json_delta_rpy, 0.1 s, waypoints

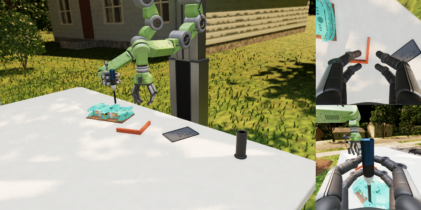R 473 -51 199, 35 94 0, 94 -35 -1, 21, tips 19 -19 145, 18 18 145, -18 19 144, -18 -18 144. L 492 250 141, 0 0 -100, -50 87 0, 33, tips 18 25 146, 18 -25 147, -18 -25 146, -18 25 147. Base. Camera 1262 1208 550, -63 -70 -33, -73 68 -5

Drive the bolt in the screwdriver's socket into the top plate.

{"right": {"position": {"x": -0.2, "y": 0.1, "z": -0.1}, "rotation": {"roll": -0.6, "pitch": -0.3, "yaw": 0.0}, "grip": 0.05, "thumb": {"thumb_x": 0.3, "thumb_y": 23.0, "thumb_z": -10.3}, "index": {"index_x": -0.5, "index_y": -34.0, "index_z": -18.0}, "middle": {"middle_x": -1.0, "middle_y": -35.9, "middle_z": -21.0}, "ring": {"ring_x": -1.0, "ring_y": 36.1, "ring_z": -21.1}}, "left": {"position": {"x": 0.0, "y": -0.2, "z": 0.1}, "rotation": {"roll": 0.3, "pitch": 0.1, "yaw": -0.2}, "grip": 0.27, "thumb": {"thumb_x": 0.0, "thumb_y": 0.2, "thumb_z": 0.0}, "index": {"index_x": 0.0, "index_y": 0.1, "index_z": 0.0}, "middle": {"middle_x": 0.0, "middle_y": -0.3, "middle_z": 0.1}, "ring": {"ring_x": 0.0, "ring_y": 0.1, "ring_z": 0.1}}, "base": {"forward": 0.3, "left": 0.2, "turn_left": 0.0}}
